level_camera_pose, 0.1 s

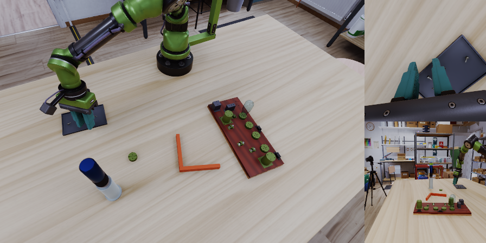R -287 543 347, -4 98 -19, -98 0 21, 26. Camera 588, 6 83 56, 100 -7 0
R428636337496598481402500521026

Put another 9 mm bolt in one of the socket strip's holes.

R418637338491597477407500536026
